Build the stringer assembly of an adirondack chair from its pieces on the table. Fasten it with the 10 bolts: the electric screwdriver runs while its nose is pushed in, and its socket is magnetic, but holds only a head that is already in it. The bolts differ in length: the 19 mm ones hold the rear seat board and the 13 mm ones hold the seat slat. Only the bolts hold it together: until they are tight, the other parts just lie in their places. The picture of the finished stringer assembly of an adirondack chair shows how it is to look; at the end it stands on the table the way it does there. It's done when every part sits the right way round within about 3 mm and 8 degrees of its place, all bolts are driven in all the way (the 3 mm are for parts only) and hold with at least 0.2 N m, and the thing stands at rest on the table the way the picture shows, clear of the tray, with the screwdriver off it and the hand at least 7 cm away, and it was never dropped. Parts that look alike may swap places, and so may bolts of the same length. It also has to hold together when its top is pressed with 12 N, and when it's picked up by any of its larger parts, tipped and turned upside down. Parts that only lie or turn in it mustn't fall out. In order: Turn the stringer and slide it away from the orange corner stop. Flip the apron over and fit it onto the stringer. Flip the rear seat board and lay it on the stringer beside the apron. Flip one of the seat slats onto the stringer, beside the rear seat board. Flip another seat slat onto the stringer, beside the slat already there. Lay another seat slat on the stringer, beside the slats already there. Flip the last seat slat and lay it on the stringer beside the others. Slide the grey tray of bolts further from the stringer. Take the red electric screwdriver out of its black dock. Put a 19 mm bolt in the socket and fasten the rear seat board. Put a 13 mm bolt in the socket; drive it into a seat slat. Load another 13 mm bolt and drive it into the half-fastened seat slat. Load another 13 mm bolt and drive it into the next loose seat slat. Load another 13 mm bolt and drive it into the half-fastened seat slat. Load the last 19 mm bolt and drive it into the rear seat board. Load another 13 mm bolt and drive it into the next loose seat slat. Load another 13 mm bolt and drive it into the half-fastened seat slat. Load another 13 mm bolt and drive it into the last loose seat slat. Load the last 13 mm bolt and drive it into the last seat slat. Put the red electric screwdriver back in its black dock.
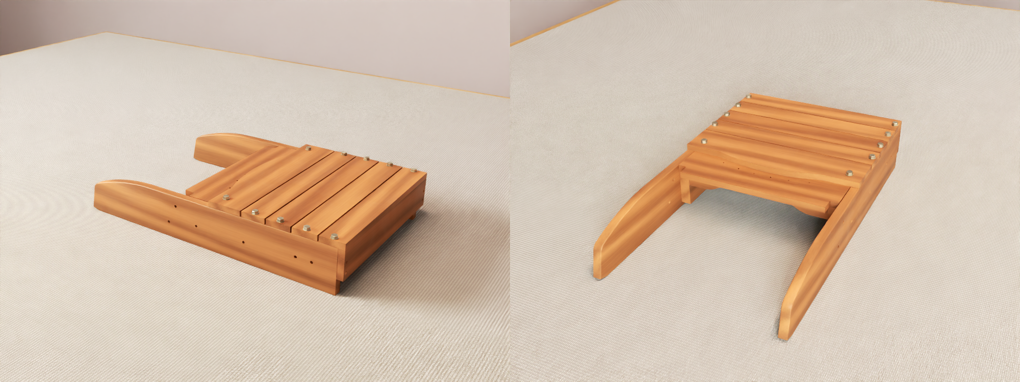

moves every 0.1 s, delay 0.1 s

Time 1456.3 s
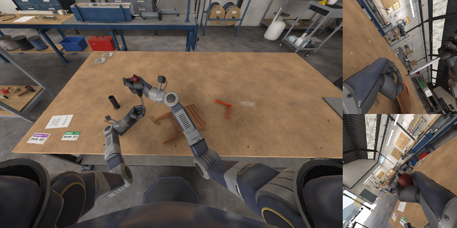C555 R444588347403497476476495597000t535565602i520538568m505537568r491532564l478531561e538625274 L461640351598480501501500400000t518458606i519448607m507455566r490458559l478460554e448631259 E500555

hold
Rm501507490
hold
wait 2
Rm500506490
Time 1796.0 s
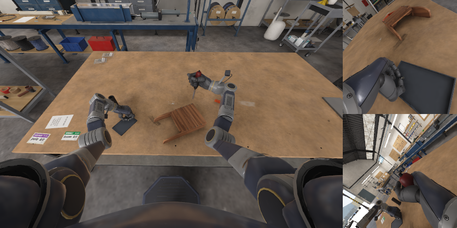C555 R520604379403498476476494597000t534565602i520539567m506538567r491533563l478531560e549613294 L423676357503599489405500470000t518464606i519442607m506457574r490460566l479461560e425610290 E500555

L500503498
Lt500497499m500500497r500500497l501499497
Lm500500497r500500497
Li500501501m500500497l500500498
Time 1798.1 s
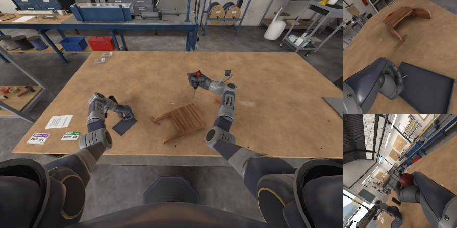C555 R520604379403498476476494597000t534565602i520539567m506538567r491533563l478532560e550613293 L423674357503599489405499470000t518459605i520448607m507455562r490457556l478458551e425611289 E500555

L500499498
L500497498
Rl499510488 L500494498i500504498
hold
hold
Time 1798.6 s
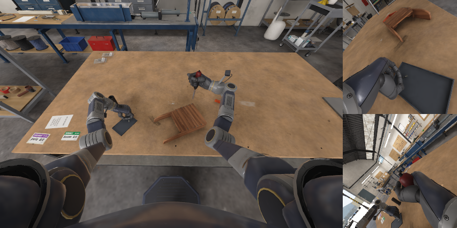C555 R520604379403498476476494597000t534565602i520539567m506538567r491533563l478532560e550613293 L423673357503599489405499470000t517458606i520448607m507455562r490457556l478458551e425611289 E500555

hold
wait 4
L500498501501499500500t501497498i501503499m500500502r500501501l501501501
L498497503501497500500t500499499i500500499m500500504r500500503l500500503
L496495507500494500500t500505501i499494501m500500507r500501506l501502507
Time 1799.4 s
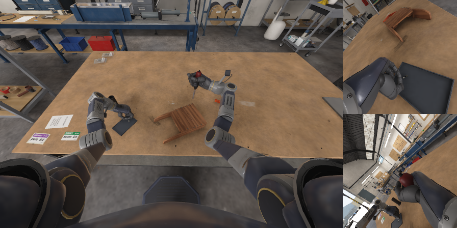C555 R520604379403498476476494597000t534565602i520539567m506538567r491533563l478532560e550613294 L423673357503599489405500469000t517458606i519448607m507455563r490457556l478458551e425611289 E500555

L494494511500491500500t500506501m500502508r500502506l500501504
L494494512500491500500i499495501m500501507r500501504l500501503
L495495509500493500500t500503500m500501504r500500503l500500502
L497496505501496501500m500500502r500500502
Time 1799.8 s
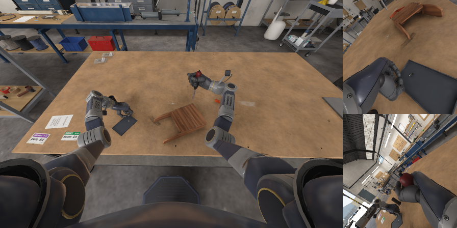C555 R520604379403498476476494597000t534565602i520539567m506538567r491533563l478532560e550613293 L421671362504599490409500459000t517463607i518442608m507457572r490459562l478460557e424609291 E500555

Rt500501499 Lm500500502r500500502
Rl500510488 L501499498500500500500l500501501
Lr500501501
Lr500501501
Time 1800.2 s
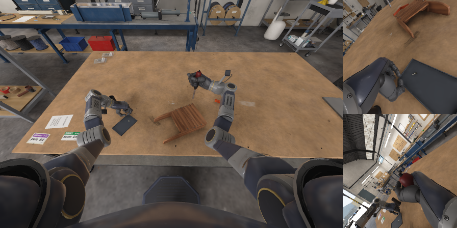C555 R520604379403498476476494597000t535565602i520539567m506538567r491533563l478532560e550613293 L420670363504599490411499455000t517465606i518441608m507457574r490459565l478460559e424608291 E500555

hold
Lr500500501
Rt499502498
Rr499508492
Ri501507491
Rt499502499
hold
hold
Rt499502500
hold
hold
hold
Rl499510488
hold
Ri501507490
Rt499502498
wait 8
Rl500510488 L502500496500501500500
Rr499509492 L504501493500504500500
L507503487500508500500
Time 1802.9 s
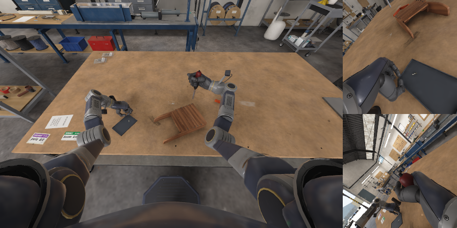C555 R520604379403498476476494597000t534565602i520539567m506538567r491533563l478532560e550613293 L420670363504599490410499456001t517465606i518441608m507457575r490460566l478461559e424608291 E500555

Rt500502499 L509505482500511500500
L509507482500511500500
L507508486500508500500
L505508491500505500500
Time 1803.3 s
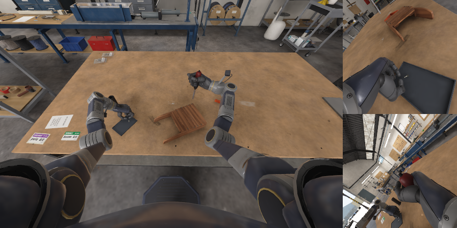C555 R520604379403498476476494597000t535565602i520539567m506538567r491533563l478532560e550613293 L423673357503599490405499469001t517465606i518441608m507457575r490460566l478461559e426612288 E500555

Rm499506490 L502507496
L501504499
L500503499
hold
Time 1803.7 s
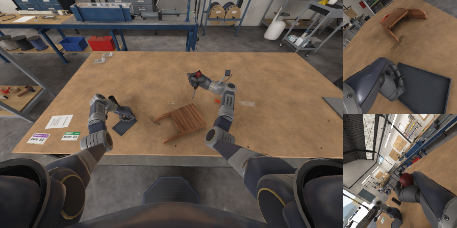C555 R520604379403498476476494597000t535565602i520539567m505538567r491533563l478532560e550613294 L424676355502599489404500473000t517464606i518442607m507457575r490460566l478461559e426612288 E500555

Rm500506491
hold
Rt499503498
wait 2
Lt500498499i500502499m500500498r500500498l501500499
Lt501496498i501504498m500500497r500500497l501500497
Rl499510488 Lm500500497
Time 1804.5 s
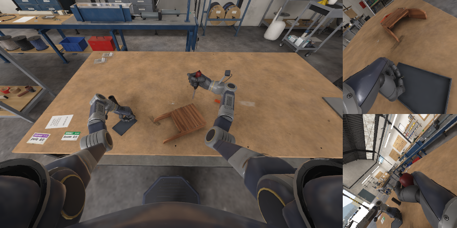C555 R520604379403498476476494597000t535566602i520539567m505538567r491533563l478532560e549613294 L424676355502599490404500473000t518463605i519443606m507457574r490460565l479461559e426612289 E500555

Rr499509493 Lt500497499m500500497r500500497
Li500502500m500500497r500500497l501500498
Lm500500497l501499498
Lt500498500m500500497r500500497l500499498
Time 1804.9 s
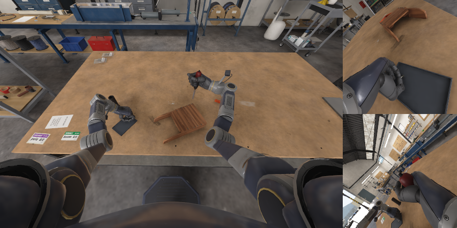C555 R520604379403498476476494597000t535566602i520539567m505538567r491533563l478532560e550613294 L424676355502599489404499473000t518460604i519446605m507457570r490460562l479461555e426612288 E500555

Li500502500m500500497l500500498
Rt499502499 L500501498m500500497r500499497l500500498
Lm500500497l500500498
Lt500497499m500500497r500499498l500499498
